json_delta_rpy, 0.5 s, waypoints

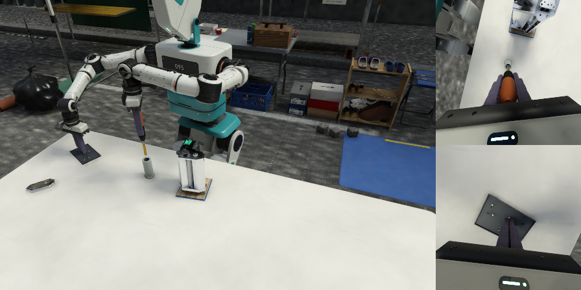R 487 -394 15, 0 0 -100, 16 -99 0, 2. L 433 8 245, 1 0 -100, 76 65 1, 29. Base. Camera 1114 838 887, -68 -45 -58, -54 84 -2

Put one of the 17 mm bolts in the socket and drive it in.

{"right": {"position": {"x": -4.6, "y": 13.6, "z": 52.4}, "rotation": {"roll": 4.6, "pitch": -6.0, "yaw": 8.0}, "grip": 0.00}, "left": {"position": {"x": 5.5, "y": -14.3, "z": 10.5}, "rotation": {"roll": -9.9, "pitch": -15.0, "yaw": 4.9}, "grip": 0.15}, "base": {"forward": -0.2, "left": 0.0, "turn_left": 0.0}}
